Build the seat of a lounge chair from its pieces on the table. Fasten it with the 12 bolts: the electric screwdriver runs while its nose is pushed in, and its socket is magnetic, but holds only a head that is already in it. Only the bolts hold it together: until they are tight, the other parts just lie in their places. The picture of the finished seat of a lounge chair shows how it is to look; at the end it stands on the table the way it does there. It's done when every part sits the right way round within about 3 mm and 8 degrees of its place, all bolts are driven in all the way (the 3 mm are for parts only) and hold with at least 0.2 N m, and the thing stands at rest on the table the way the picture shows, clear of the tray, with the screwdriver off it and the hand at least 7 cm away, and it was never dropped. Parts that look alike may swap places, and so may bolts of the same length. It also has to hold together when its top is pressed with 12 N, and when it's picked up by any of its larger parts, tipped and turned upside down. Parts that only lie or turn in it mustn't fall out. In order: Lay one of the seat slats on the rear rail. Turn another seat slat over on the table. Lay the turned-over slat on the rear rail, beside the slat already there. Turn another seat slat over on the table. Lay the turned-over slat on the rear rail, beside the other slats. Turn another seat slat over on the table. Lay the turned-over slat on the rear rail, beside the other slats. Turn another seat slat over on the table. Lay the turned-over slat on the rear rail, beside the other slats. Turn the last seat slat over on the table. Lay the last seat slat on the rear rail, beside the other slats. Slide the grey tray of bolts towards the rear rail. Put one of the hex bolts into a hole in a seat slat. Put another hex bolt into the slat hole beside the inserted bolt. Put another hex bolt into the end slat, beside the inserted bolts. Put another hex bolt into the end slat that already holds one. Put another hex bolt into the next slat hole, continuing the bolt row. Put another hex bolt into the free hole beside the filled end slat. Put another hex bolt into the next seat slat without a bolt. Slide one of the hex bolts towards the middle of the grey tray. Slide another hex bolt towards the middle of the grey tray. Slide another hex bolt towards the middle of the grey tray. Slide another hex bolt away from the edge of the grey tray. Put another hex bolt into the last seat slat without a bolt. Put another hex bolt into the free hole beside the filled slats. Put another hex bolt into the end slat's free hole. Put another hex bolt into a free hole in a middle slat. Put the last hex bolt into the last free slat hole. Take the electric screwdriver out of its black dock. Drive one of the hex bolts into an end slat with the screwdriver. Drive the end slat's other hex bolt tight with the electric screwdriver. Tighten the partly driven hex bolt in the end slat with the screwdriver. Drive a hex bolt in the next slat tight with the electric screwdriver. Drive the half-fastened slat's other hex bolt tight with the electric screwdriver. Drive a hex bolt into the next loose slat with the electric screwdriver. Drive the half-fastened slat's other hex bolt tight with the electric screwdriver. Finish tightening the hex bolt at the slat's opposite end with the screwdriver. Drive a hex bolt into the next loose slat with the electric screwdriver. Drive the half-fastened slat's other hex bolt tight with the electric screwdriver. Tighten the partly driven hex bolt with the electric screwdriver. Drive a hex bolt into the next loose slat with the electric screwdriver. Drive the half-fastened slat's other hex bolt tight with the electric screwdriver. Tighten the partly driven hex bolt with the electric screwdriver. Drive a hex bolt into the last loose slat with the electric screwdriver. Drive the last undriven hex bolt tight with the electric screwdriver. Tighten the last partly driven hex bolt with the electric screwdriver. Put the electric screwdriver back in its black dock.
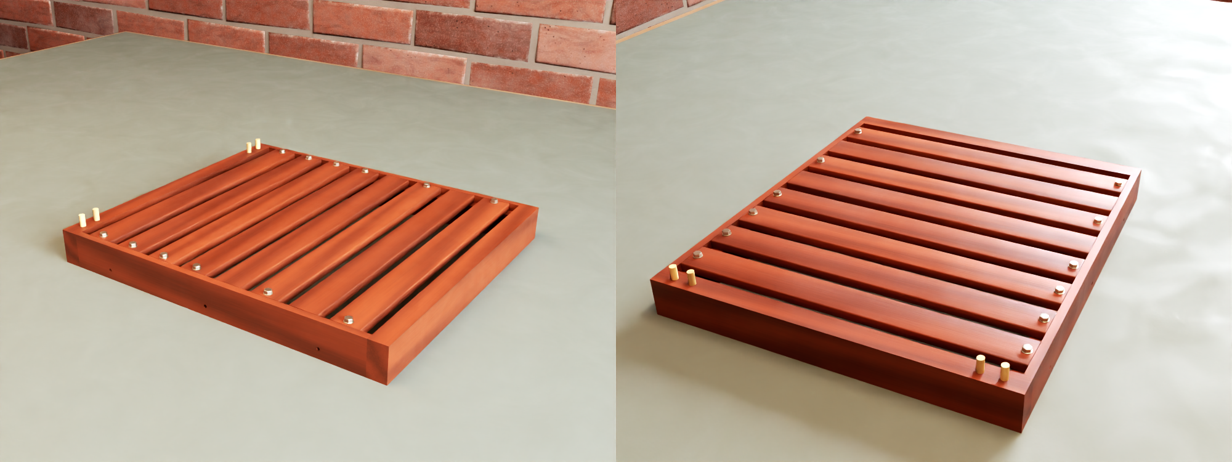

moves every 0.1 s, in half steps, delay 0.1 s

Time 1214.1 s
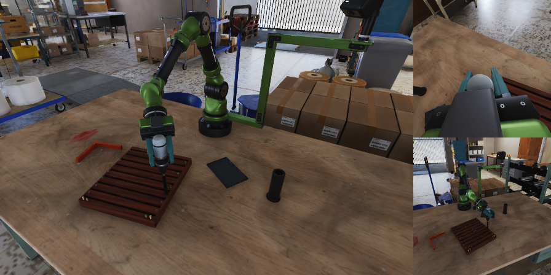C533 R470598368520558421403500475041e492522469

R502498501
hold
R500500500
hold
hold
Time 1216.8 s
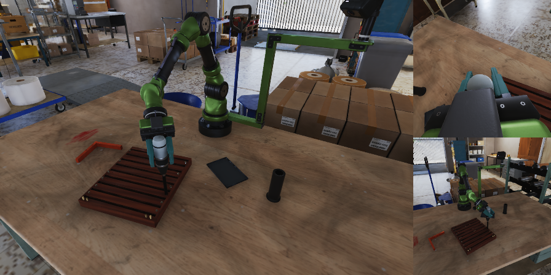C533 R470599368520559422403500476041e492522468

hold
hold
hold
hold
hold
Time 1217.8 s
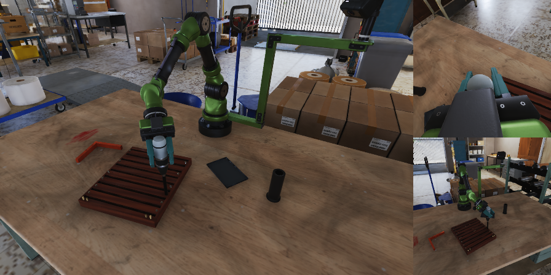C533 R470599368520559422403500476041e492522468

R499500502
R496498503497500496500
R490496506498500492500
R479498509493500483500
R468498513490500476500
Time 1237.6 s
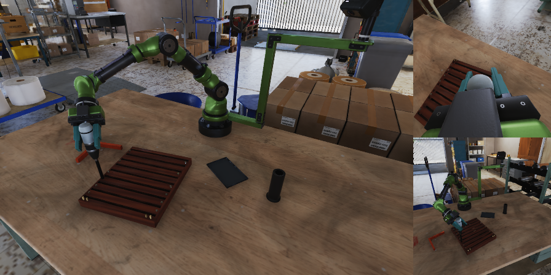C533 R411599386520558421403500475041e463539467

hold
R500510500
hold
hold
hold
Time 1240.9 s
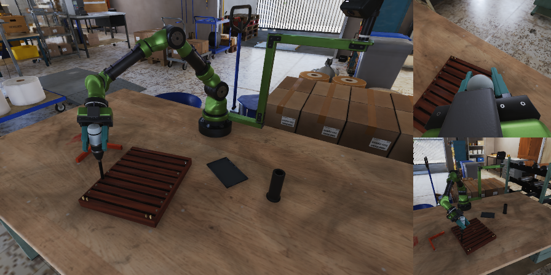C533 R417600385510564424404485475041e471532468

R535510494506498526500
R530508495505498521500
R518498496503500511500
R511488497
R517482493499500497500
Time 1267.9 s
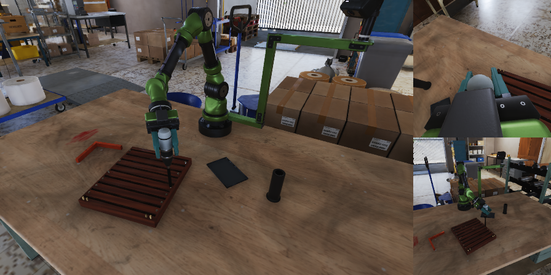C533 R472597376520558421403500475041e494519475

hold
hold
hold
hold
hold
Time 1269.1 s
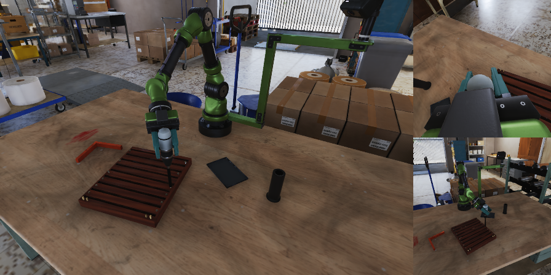C533 R472597376520558421403500475041e494519475

hold
hold
hold
hold
hold
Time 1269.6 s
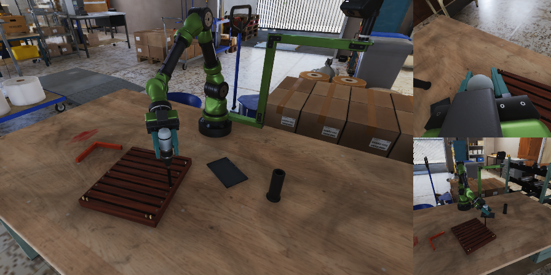C533 R472597376520558421403500475041e494519475

hold
hold
hold
R499502502
hold
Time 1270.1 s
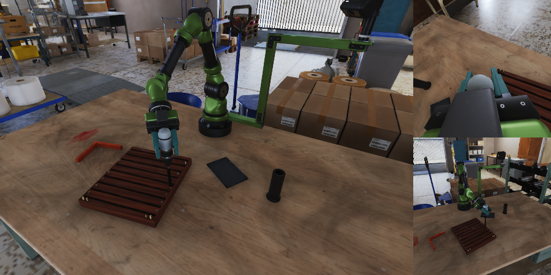C533 R472597376520558421403500475041e494519475

hold
R501504503
R502506501
R500508500
R500508500
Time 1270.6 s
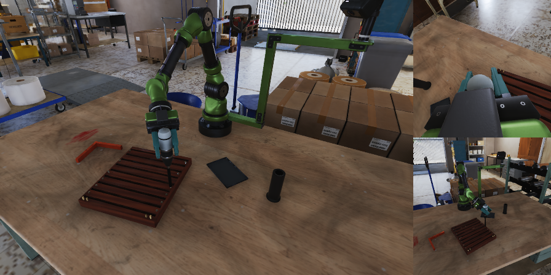C533 R472598376520558421403500475041e494519475

R500508500
R500510500
hold
hold
R500508500
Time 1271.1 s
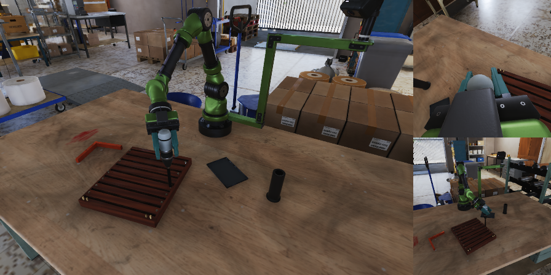C533 R472598376520558421403500475041e494519475

hold
hold
hold
hold
hold
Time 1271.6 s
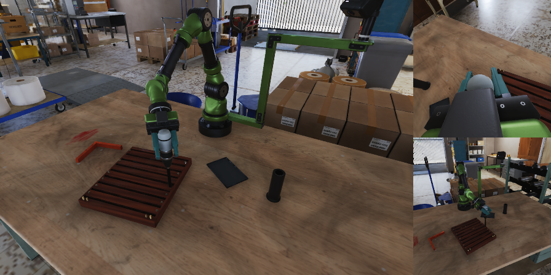C533 R472598376520558421403500475041e494519474

hold
hold
R502510501
hold
hold
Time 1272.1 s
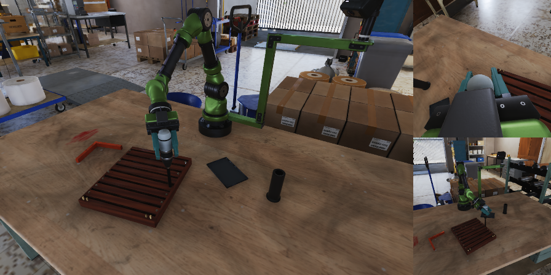C533 R472598375520558421403500475041e494519474

hold
R501510503
hold
R499508502
R499506502
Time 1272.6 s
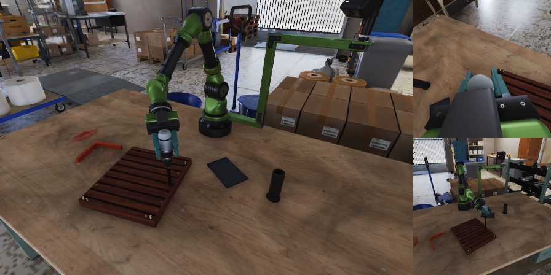C533 R472598376520558421403500475041e494519475

R499504502
R501504503
R501502503
hold
hold
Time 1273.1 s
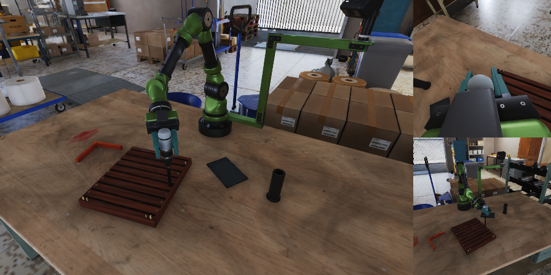C533 R472598376520558421403500475041e494519475

hold
R502504501
hold
hold
hold
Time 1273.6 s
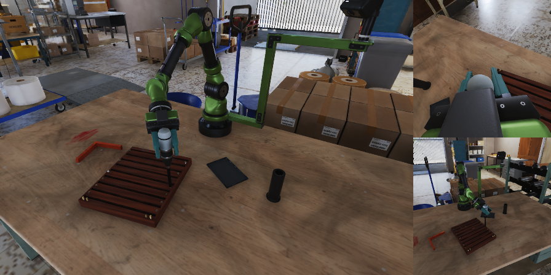C533 R472597376520558421403500475041e494519475

hold
hold
hold
hold
hold
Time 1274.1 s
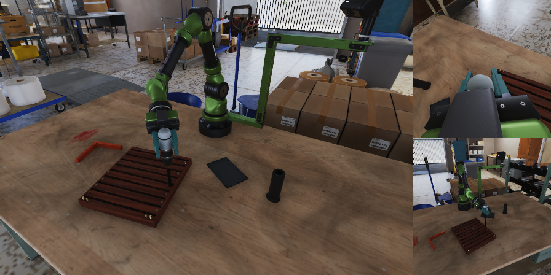C533 R472597376520558421403500475041e494519475

hold
hold
hold
hold
hold
R500502500
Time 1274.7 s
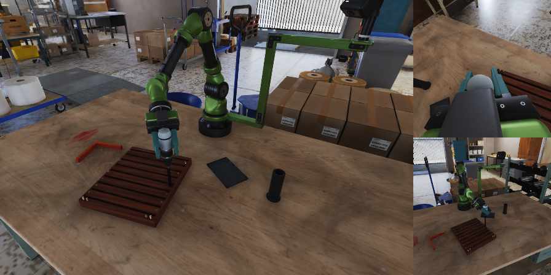C533 R472597376520558421403500475041e494519475

R502502501
hold
R501502503
R501502503
R501502503
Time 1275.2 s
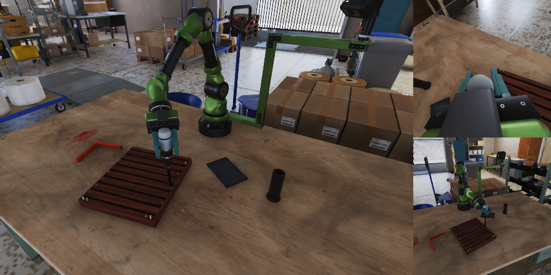C533 R472597376520558421403500475041e494519475

hold
R502504501
hold
R502506501
R502508501
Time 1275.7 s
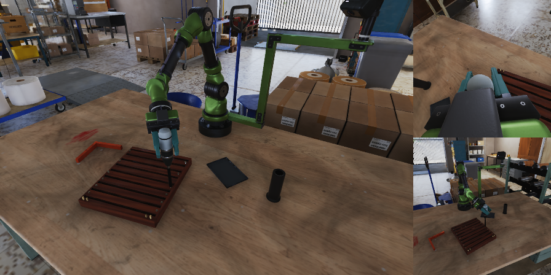C533 R472597376520558421403500475041e494519475

R502508501
R502508501
R502510501
hold
hold
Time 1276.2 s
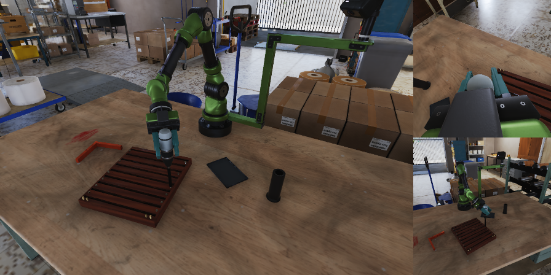C533 R473598376520558421403500475041e494519475

R500506500
R500508500
hold
hold
hold
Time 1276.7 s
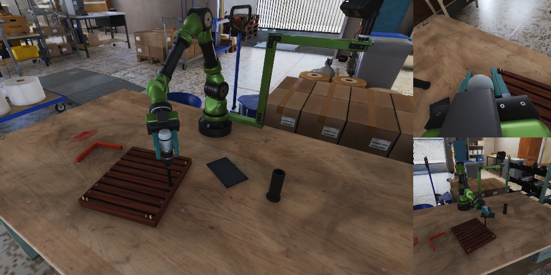C533 R472598376520558421403500475041e494519475

hold
R500508500
hold
hold
hold
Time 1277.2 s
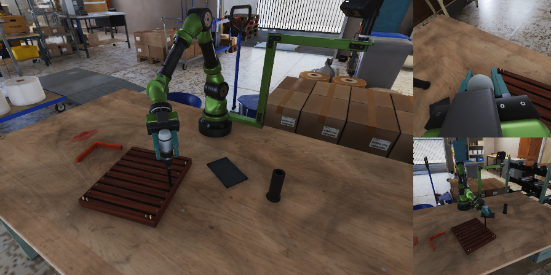C533 R472599376520558421403500475041e494519475

hold
hold
R502506501
R502504501
R501502503
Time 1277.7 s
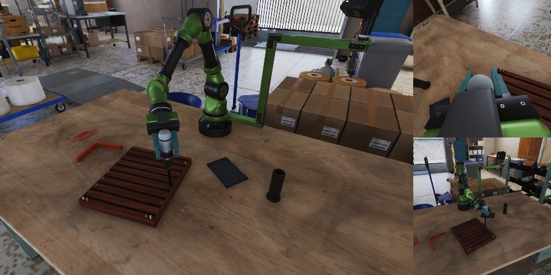C533 R472599376520558421403500475041e494519475

R501500503
R502500501
R502500501
R502500501
hold
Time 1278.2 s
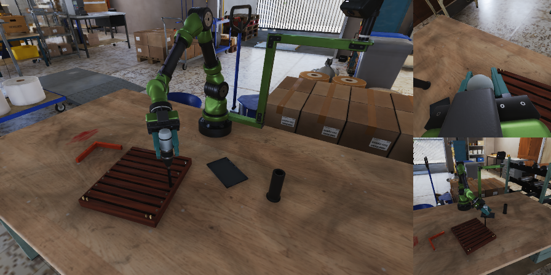C533 R473598376520558421403500475041e494519475

hold
hold
hold
hold
hold
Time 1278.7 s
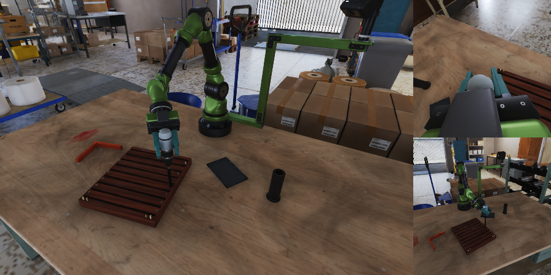C533 R473598376520558421403499475041e494519475

hold
hold
hold
hold
hold
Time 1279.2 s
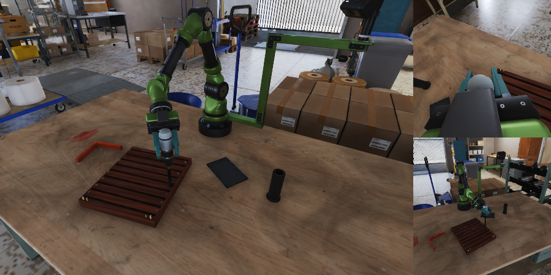C533 R473598376520558421403500475041e494519475

hold
hold
hold
R497502501
R495502502500502496500
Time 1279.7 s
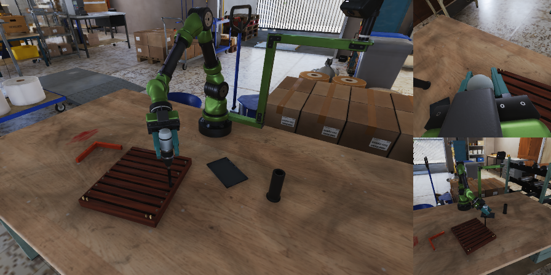C533 R473598376520558421403500475041e494519475

R486502506497502489500
R476504510493500483500
R466502513491500475500
R460502515488500471500
R458502516489500469500
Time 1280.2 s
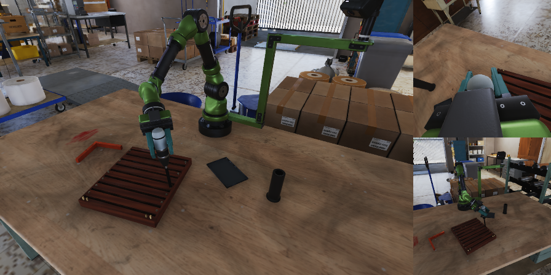C533 R467598378527551418404511475041e489521474

R458502516488500471500
R467502514490500476500
R476500510494500486500
R478492507
R469486506503500504500
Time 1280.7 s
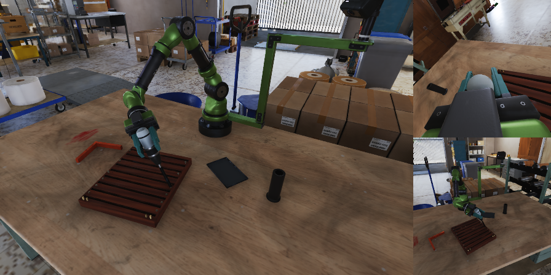C533 R458598382538535414409531473041e478526472

R450486512505500512500
R431488520508502515500
R417490524508500520500
R412492525507500522500
R412494525508502520500
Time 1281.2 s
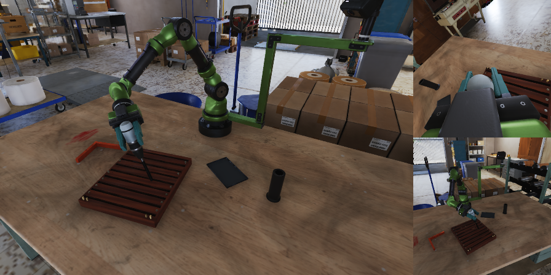C533 R442596386533544416406521474041e475527473

R411496523509502521500
R412496521509500521500
R417494519508500520500
R439494517505500516500
R463496514503502511500
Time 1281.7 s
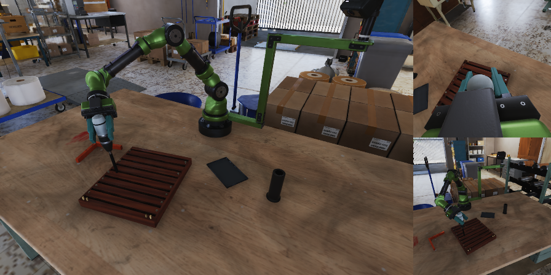C533 R418595392523556420403505475041e468532472

R486498506
R497498501502500501500
hold
R500498500
hold
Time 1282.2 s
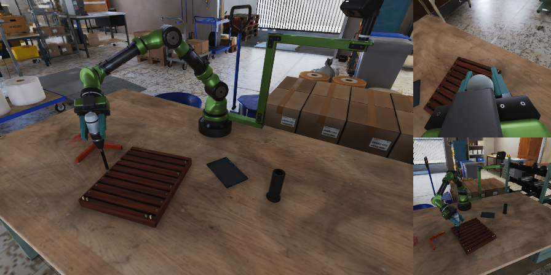C533 R413594394520558421403500476041e466533472

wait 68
R500500500
R500504500
R502508501
R500508500
R500506500
hold
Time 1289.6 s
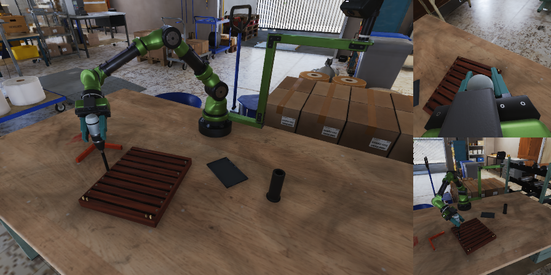C533 R413596394520558421403501476041e466534472

hold
R500500500
hold
hold
R499500502
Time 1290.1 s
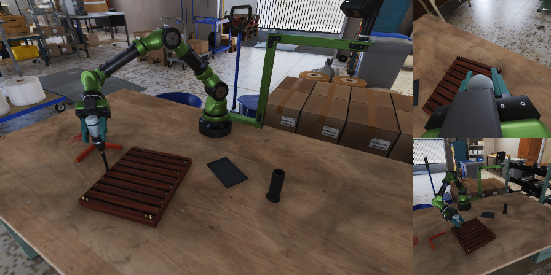C533 R413597394520558421403500476041e466534472

hold
R499500502
hold
hold
R500500500
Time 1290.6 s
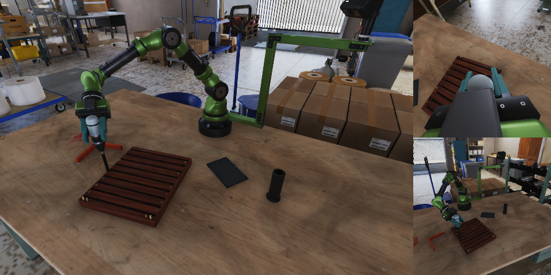C533 R413597394520558421403501476041e466534472

hold
R500500500
R500500500
R500502500
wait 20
R502502501
hold
R501502503
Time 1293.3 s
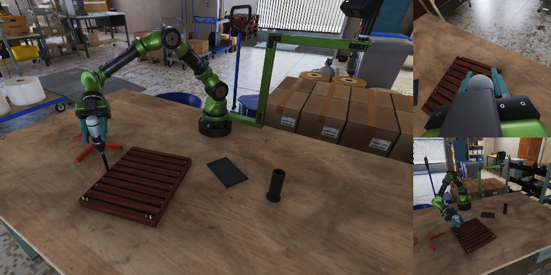C533 R413597394520558421403500476041e466534472

hold
R502504501
hold
R501504498
R501506498
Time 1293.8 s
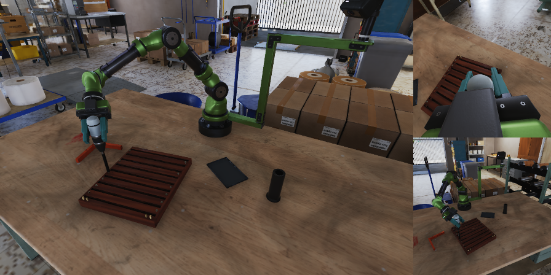C533 R413598395520558421403500476041e466534472

hold
R503508499
R502508501
R502508501
hold
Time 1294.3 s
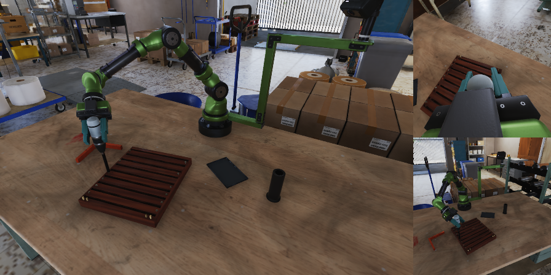C533 R413598394520558421403500476041e466534472

R500508500
hold
hold
hold
hold
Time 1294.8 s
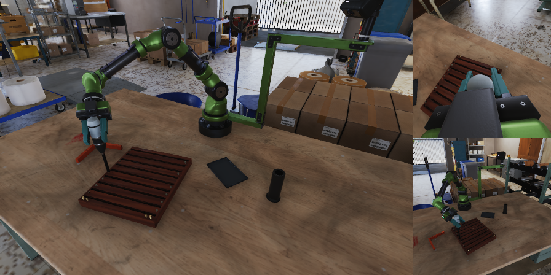C533 R413598394520558421403500476041e465534472

hold
R502508501
R500508500
hold
hold
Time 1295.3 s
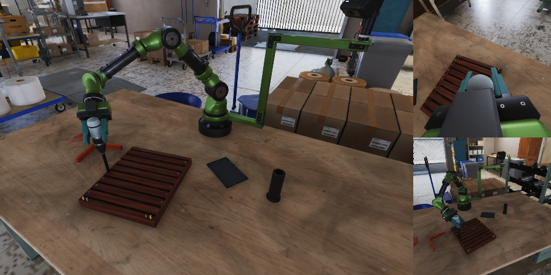C533 R413599394520558421403500476041e465534472

hold
hold
R501506498
hold
R500504500
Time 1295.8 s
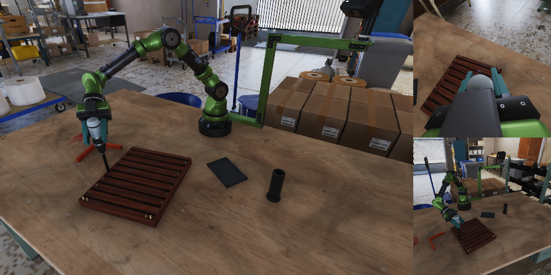C533 R413599394520558421403500476041e465534472

R500502500
R502500501
R502498501
R500498500
R500498500
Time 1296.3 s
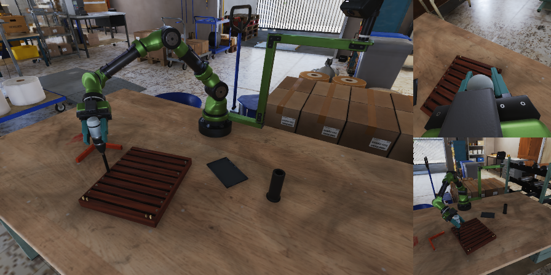C533 R413598394520558421403500476041e465534472

hold
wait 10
R500500500
R500502500
R501504498
R501506498
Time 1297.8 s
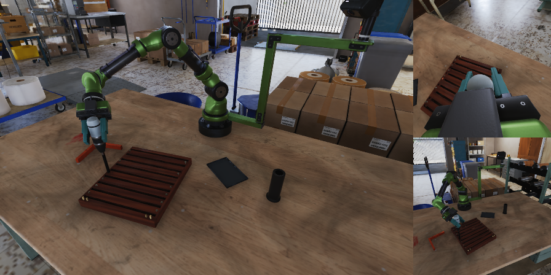C533 R413598394520558421403500476041e465534472

R500508500
R500508500
R500510500
R502510501
hold
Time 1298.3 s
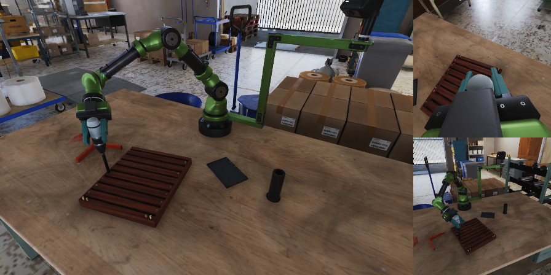C533 R413599394520559421403500476041e465534472

hold
R500508500
R500510500
hold
R500510500
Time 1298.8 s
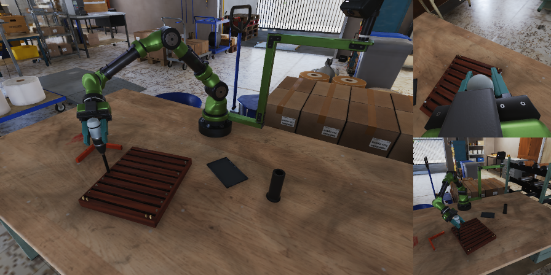C533 R413599394520558421403500476041e465534472

hold
hold
hold
R502510501
hold
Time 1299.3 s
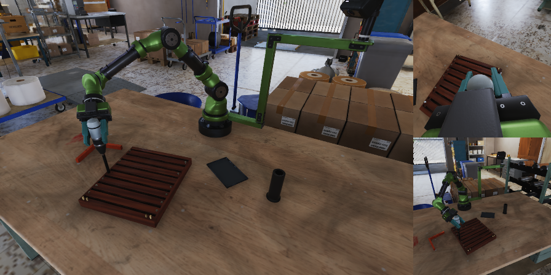C533 R413599394520558421403500476041e465534472

hold
hold
R500510500
R500510500
hold
